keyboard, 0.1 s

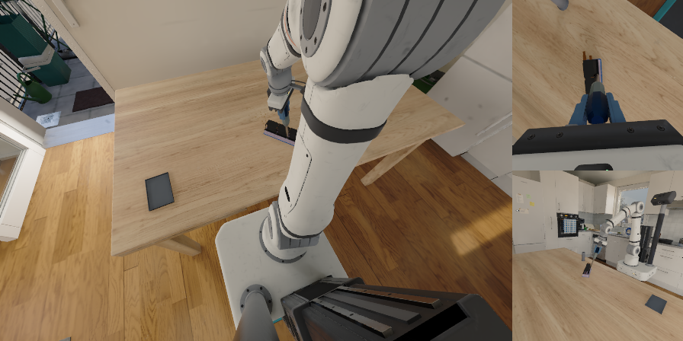R 106 453 521, 24 95 19, -44 28 -85, 29. Base. Camera 1426, 0 86 51, 100 0 0

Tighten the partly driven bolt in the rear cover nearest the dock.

> d7 r7 w4 k1 j3 x28
